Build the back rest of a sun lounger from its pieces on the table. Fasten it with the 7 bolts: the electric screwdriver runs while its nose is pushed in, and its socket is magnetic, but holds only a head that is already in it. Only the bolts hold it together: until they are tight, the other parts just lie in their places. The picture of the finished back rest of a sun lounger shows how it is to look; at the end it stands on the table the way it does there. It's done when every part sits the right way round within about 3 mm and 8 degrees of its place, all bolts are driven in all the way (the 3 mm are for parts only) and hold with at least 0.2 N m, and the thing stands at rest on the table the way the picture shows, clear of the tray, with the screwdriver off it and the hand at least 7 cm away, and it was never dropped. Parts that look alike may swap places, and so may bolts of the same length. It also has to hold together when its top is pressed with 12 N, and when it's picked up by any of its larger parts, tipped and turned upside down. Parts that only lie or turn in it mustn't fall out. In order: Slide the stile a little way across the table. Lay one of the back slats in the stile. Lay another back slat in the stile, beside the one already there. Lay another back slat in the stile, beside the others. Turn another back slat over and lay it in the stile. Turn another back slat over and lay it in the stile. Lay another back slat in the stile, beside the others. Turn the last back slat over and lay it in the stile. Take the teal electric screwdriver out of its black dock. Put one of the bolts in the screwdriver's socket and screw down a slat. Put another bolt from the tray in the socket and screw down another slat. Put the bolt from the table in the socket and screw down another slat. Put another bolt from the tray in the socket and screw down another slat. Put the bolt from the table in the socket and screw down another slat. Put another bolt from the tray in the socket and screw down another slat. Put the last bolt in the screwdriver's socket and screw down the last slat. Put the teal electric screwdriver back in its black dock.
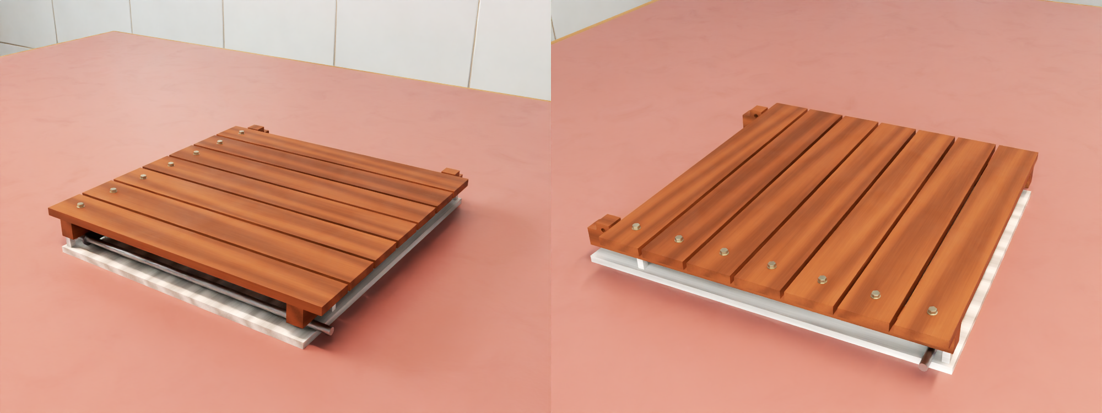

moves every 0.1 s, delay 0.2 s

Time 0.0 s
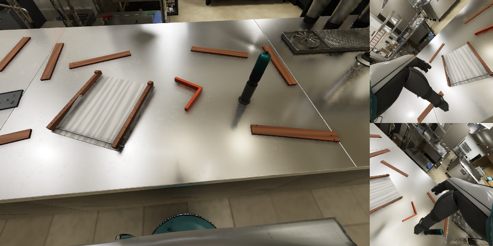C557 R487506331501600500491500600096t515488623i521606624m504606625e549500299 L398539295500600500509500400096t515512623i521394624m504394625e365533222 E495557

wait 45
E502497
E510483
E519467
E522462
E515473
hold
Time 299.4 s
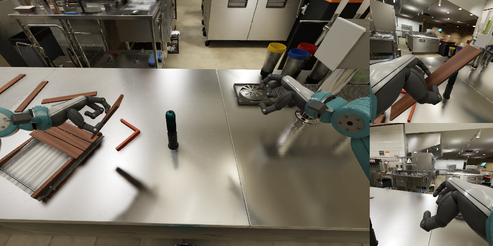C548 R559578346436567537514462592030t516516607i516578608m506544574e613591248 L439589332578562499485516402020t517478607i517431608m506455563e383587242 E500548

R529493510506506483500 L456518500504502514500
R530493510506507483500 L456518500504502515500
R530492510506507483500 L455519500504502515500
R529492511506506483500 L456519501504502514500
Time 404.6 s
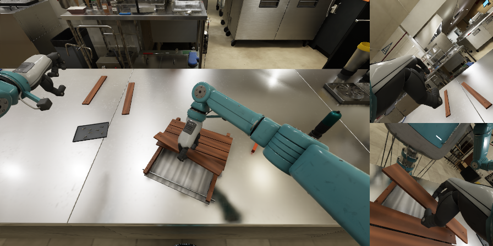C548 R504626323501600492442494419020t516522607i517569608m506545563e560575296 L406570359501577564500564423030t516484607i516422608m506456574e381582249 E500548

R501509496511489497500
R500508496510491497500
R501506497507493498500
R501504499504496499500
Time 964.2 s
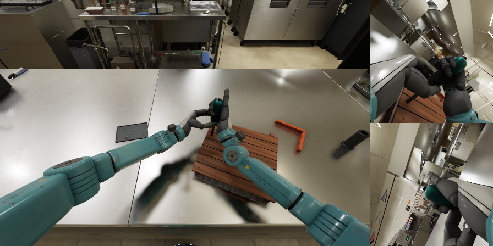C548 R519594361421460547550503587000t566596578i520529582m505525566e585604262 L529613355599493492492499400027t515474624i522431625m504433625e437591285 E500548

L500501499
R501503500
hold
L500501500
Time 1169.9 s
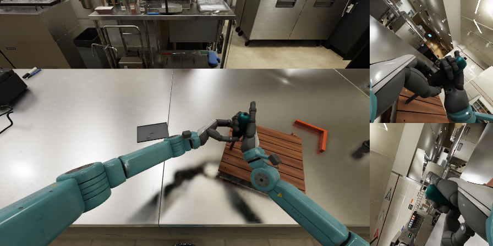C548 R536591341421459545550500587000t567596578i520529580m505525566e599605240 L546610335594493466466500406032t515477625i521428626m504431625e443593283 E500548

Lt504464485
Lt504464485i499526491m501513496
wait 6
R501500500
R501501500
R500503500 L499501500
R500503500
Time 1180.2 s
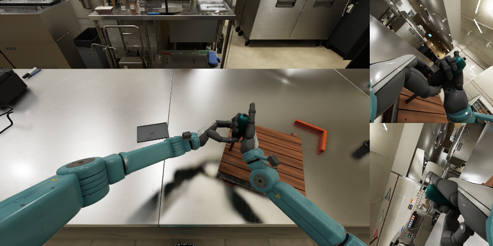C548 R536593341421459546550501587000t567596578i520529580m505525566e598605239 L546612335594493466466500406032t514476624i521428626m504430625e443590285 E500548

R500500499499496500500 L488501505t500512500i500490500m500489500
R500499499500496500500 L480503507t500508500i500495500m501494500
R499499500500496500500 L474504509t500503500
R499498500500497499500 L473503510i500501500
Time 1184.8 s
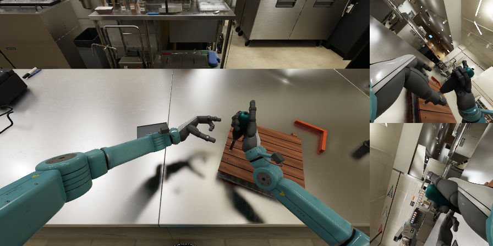C548 R536591341419459541545500589000t567596578i520529580m505525566e601603241 L528613342594493466466500406064t515505625i517399625m505453594e433588287 E500548

Lm500500495
hold
hold
hold
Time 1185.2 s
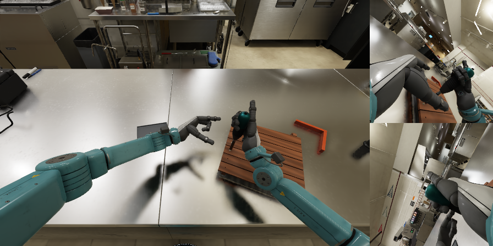C548 R536591341419459541545500589000t567596578i520529580m505525566e601603241 L528613342594493466466500406072t515512623i515394624m506457576e433588287 E500548

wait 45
L499500500t500490502i500503501
R500497500 L497501500499498501500t500484502i500509502
R500493500 L494502500497496503500t500484498i500511501
R500487500 L489504500496494506500t500488493i500512499
R502482500 L484505500494491508500t501489485i500511492
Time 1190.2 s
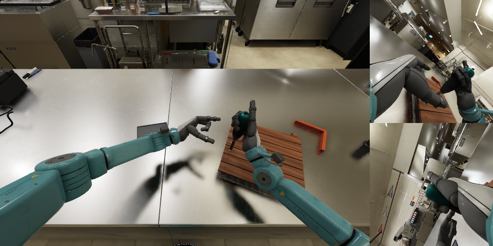C548 R536591341419459541545500589000t567596578i520529580m505525566e601603241 L528613342594493467467500405061t515504624i515399625m506456574e432588286 E500548

R504475499499501499500 L481505501493489510500t501491485i500512485
R506469499499502499500 L479505501492488511500t501490490i501511485
R508464499499502500500 L479506502492487512500t501488495i501510490
R510462499500502500500 L480507502492487511500t501490498i501510496
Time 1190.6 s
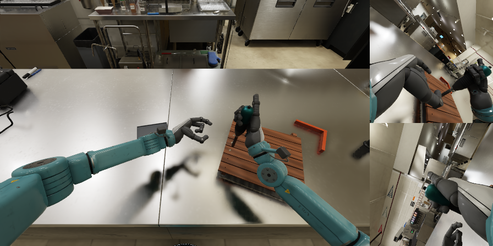C548 R537583341419460542546501589000t567596578i520529580m505525566e600604239 L522615343598502480480489403035t516487611i515417617m506456574e421588283 E500548

R512463498500502499500e434524488 L480506503492488511500t501489499i501510499
R512469499499503499500 L479506503492488512500t501493500i502511500
R509479501 L479507503492487512500i501505500
R505487501500502500500 L480507503492487512500t500497500i500504500
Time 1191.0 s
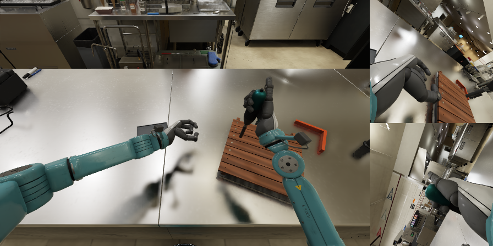C548 R541568341420460544548501588000t567596578i520529580m505525566e580613232 L513619344599517497501475403016t517474606i517430608m506456574e411588279 E500548

L480507503492487512500t499504499i500503499
L480507502492487511500t500496497i502510496m500500497
L480507502492487511500t501488493i503517491
L481506502492487512500t502484493i503516491m500500497
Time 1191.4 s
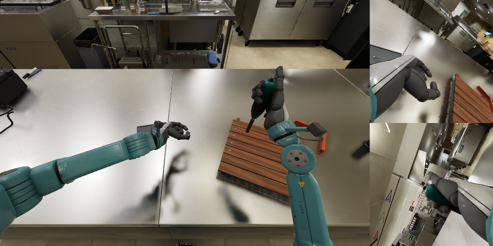C548 R544562341421460547550501586000t567596578i520529580m505525566e571615234 L504622346593535512524466409008t517470606i518437608m506457574e407588277 E500548

L481506503492487512500t500503502i498492504m500500502
L482507503492487512500e504494509
L483507503492488511500t500507504
L483506504492488511500t500503502m500500502
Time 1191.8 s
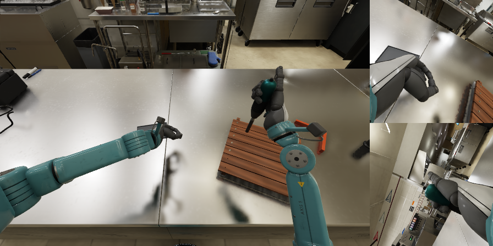C548 R543562341421460547550501586000t567596578i520529580m505525566e571615234 L496625347584549523544462419000t518461602i520449602m506457571e407588277 E500548

R500499500 L483506504492488511500m500500501
R500499500499499499500 L483506503492488512500
L481507503492487512500
L481506504492487512500
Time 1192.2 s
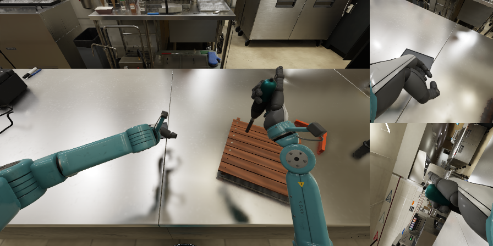C548 R543562341421460547550501586000t567596578i520529580m505525566e571615234 L488629349570565530564462433006t518468606i518438607m506457574e409586281 E500548

L481506504491487512500
L482506504491487512500
L482507504492487512500
L481508503492487512500e517494511
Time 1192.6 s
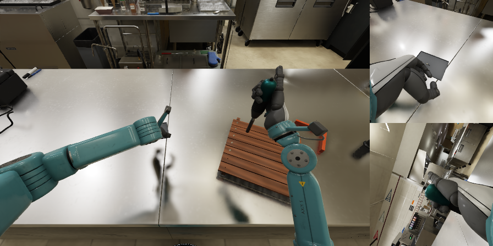C548 R543561341421461546550502587000t567596578i520529580m505525566e571615234 L478632351549581532583469454006t518468606i518438607m506457574e415585284 E500548

L480508503492487512500
L481508504492487512500
L481508505492487512500
L481507505492488512500
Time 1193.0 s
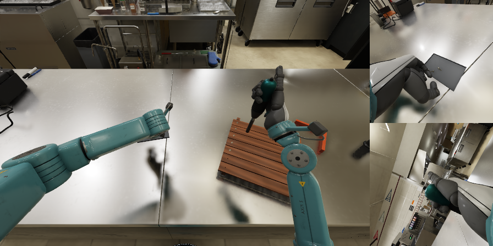C548 R543561341421461546550502587000t567596578i520529580m505525566e571615234 L470635352530590530593478471006t518468606i518438607m506457574e422582289 E500548

L483506504493489510500
L486506504494490509500
L490504502496493506500
L494502501497496504500
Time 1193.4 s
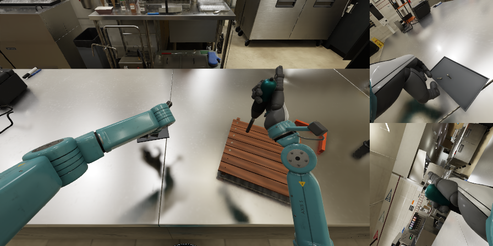C548 R543561341421461546550502587000t567596578i520529580m505525566e571615234 L461639354508597521600494493006t518468606i518438607m506457574e431581292 E500548

L497501500
hold
hold
hold
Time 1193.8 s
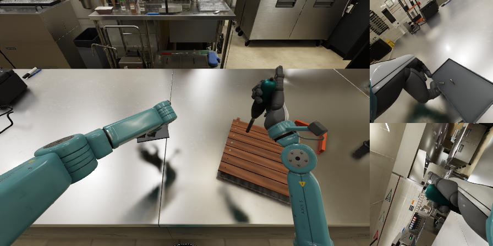C548 R543561341421461546550502587000t567596578i520529580m505525566e571615234 L457641355500599517600500500006t518468606i518438607m506457574e436580293 E500548

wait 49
L500500501
L500503502500500499500
L500506504500500498500
L500511506501500497500
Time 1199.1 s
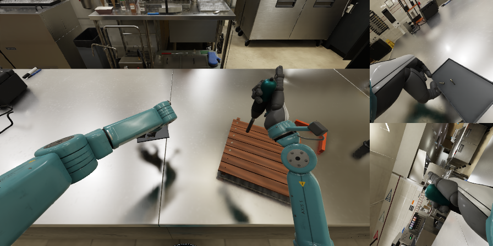C548 R543561341421461546550502587000t567596578i520529580m505525566e571615234 L457641355500599517600500500006t518468606i518438607m506457574e436580293 E500548

L500513507501501496500
L500513504
L500510502
L501507501500500499500
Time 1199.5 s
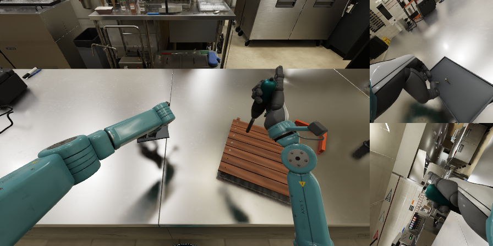C548 R543561341421461546550502587000t567596578i520529580m505525566e571615234 L457645357504598518600496500006t518468606i518438607m506457574e438580293 E500548

L500505500
hold
hold
hold
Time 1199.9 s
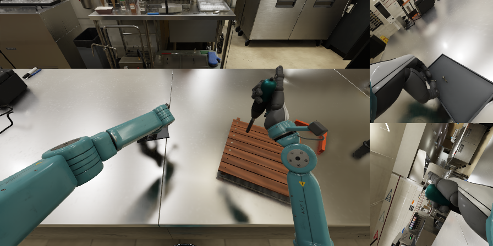C548 R543561341421461546550502587000t567596578i520529580m505525566e571615234 L458648357506598517600494499006t518468606i518438607m506457574e439581292 E500548

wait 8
L501501500
L501502500
hold
L500501500
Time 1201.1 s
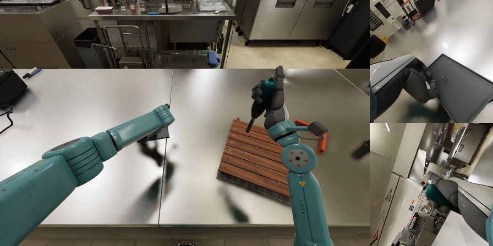C548 R543561341421461546550502587000t567596578i520529580m505525566e571615234 L458649358506598518600494499006t518468606i518438607m506457574e439581292 E500548

L500501500
L500501499
L500501499
L500502500
L500502500
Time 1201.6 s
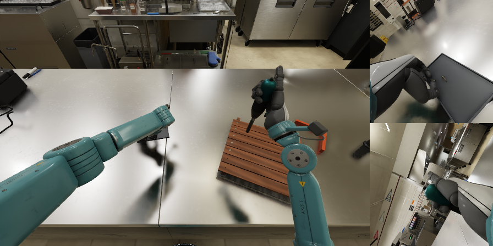C548 R543561341421461546550502587000t567596578i520529580m505525566e571615234 L458649358506598518600494499006t518468606i518438607m506457574e440581292 E500548

Li500499501
hold
L500502500i500499502
hold
Lt500496500i500502501
Lt500498499i500501500
Lt500496498i500503499m500500498
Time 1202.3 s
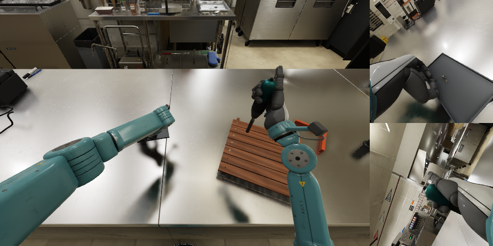C548 R543561341421461546550502587000t567596578i520529580m505525566e571615234 L458649358505598518600495500006t518468606i518438607m506457574e440582292 E500548

Lt501494497i501505498m500500497
Lt501494498i501506498m500500497
Lm500500497
Lt500497499i500503499m500500497
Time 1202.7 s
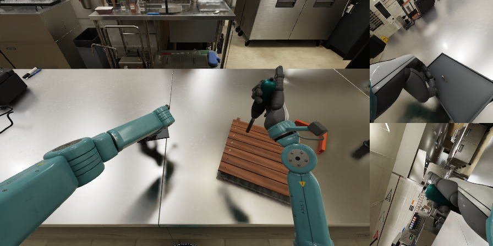C548 R543561341421461546550502587000t567596578i520529580m505525566e571615234 L458650358505598518600495499000t518463604i519441606m506457572e440582292 E500548

Lt499505502i499496503m500500499
L500501500t499504502i499498502m500500505
Lt500500501i500502501m500500503
L499502499t501494498i501505499m500499498
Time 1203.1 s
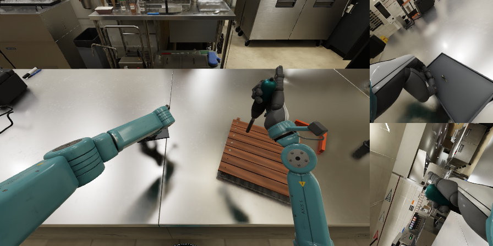C548 R543561341421461546550502587000t567596578i520529580m505525566e571615234 L458650358505598518600495499000t518462604i519444606m506457569e440582292 E500548

Lt501493497i501505498m500500497
Lt500494498i501505499m500500497
Li501505498m500500497
Lm500500497
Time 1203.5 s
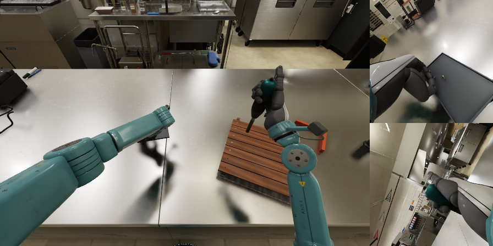C548 R543561341421461546550502587000t567596578i520529580m505525566e571615234 L458650357505598518600495499000t519460604i519446606m506457569e440582292 E500548

Lm500500497
Lt500494497m500500497
L500502501
Li500506497m500499498
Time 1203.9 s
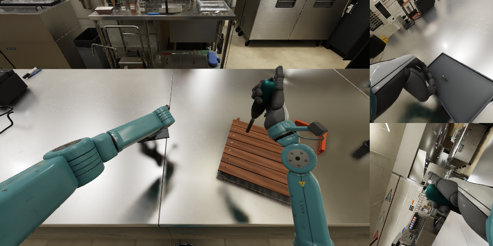C548 R543561341421461546550502587000t567596578i520529580m505525566e571615234 L458650357505598518600495499000t518460605i520446606m506456566e440582292 E500548

hold
Lm500499499
hold
hold
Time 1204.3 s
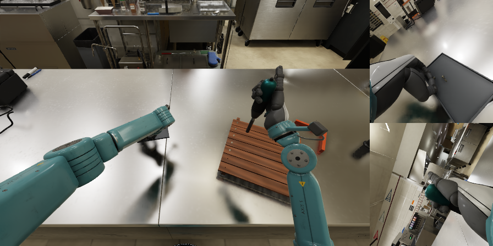C548 R543561341421461546550502587000t567596578i520529580m505525566e571615234 L458650358505598518600495499000t518460605i519446606m506456563e440582292 E500548

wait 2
Le530537469
Re503500500
L492504495
L490504494i501506497
hold
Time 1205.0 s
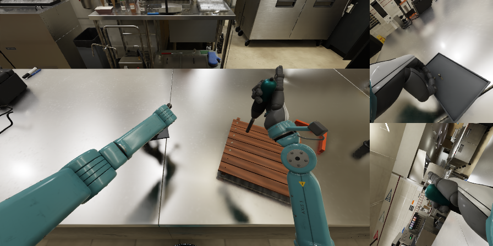C548 R543561341421461546550502587000t567596578i520529580m505525566e572615234 L460649359508598519600493497000t518459605i519447607m506455563e446588287 E500548

hold
hold
hold
hold
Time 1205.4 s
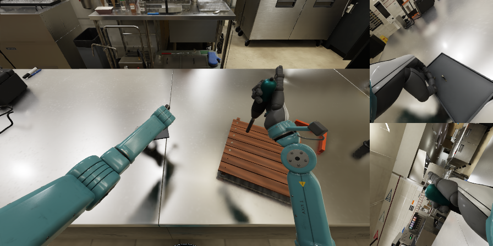C548 R543561341421461546550502587000t567596578i520529580m505525566e572615234 L458649358506598518600494499000t518460605i519447606m506455563e448591285 E500548

hold
hold
hold
hold
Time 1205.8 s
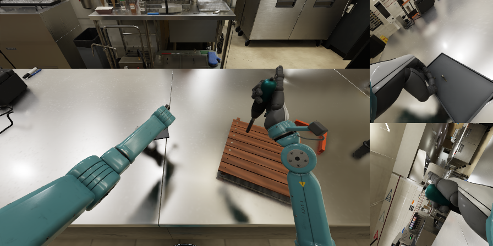C548 R543561341421461546550502587000t567596578i520529580m505525566e572615234 L458649358506598518600494499000t518459605i519447606m506455563e448591285 E500548

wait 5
L500500500
L500497500
L500494500
L500490500
L500485500501501500500
R499499500 L501482500502502499500
R496498500 L503482498504503497500
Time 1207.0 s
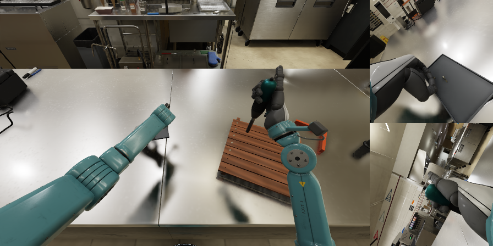C548 R543561341421461546550502587000t567596578i520529580m505525566e572615234 L458647357506598518600494499000t518459605i519447607m506455563e447591285 E500548

R490495500500497499500e506498505 L506484496506504495500
R482491501500494500500 L509486495509507493500
R475488501500492500500e510497516 L511489494511509491500
R468485501500490499500 L511491493512509491500i501506496
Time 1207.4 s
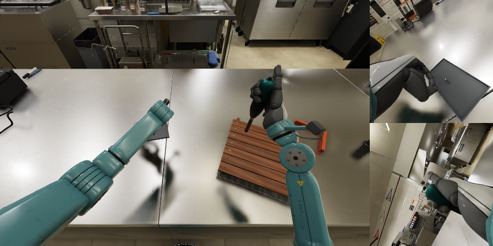C548 R542561341420461545548502588000t567596578i520529580m505525566e573615235 L460640357511597523599490494000t518459605i519447607m506455563e442594282 E500548

R465483502500488499500e508495525 L511491493512509490500
R463483502500487500500 L513490494512509490500
R462483502500487499500 L513490494513509490500
R460480501500487499500e498491531 L513491494513509490500
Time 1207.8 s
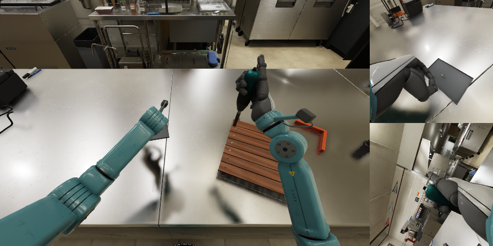C548 R531555341415460535538501593000t567596578i520529580m505525566e575613243 L465635355524590535596481481000t518459605i519447607m506455563e434601274 E500548

R460480501500487499500 L512491494512510490500
R462482502499487499500e499488532 L513491495512510490500e482506483
R463482502499488499500 L513491495513510490500
R463482501500488499500e499484532 L513492495512509491500
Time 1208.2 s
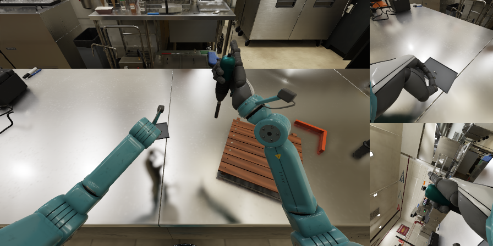C548 R512547341410460516517501599000t567596578i520529580m505525566e575609256 L471630353545576547588472462000t518459605i519447607m506455563e428605265 E500548

R464483501500488500500 L513492495512509491500t500494498
R468485502500490499500e500481529 L513491495513510490500
R475488502500492499500 L513491494513510490500i501507496
R483492501500495499500 L513492494512509490500
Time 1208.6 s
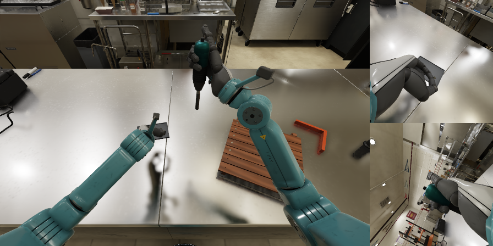C548 R496540341408460499498501600000t567596578i520529580m505525566e573603269 L478626351561560552578469445000t518459605i519447607m506455563e422607258 E500548

R491496500500497499500 L514493495512509490500
L514492495513510490500
L514493495513510490500
R500499500 L513493496512509490500
